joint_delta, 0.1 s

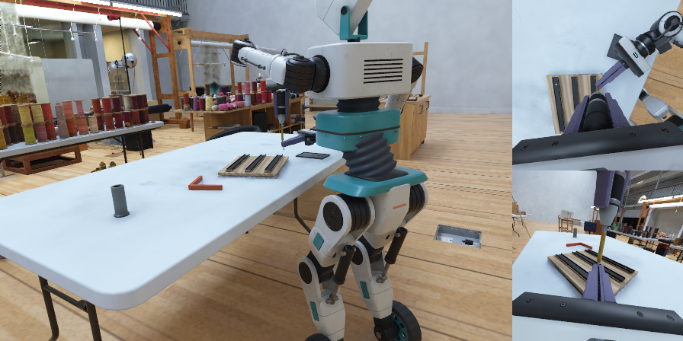R joints 36 25 -46 69 -54 62 -94, 499 19 89, 0 99 -15, 100 0 0, 2. L joints 107 12 -100 76 -72 88 27, 500 30 226, -1 0 -100, -57 -82 0, 37. Torso joints 340. Base. Camera -877 878 409, 86 -44 -26, -47 -88 -5

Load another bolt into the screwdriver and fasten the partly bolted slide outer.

R500500501501501501499498 L501503500509498499506473 B500500500
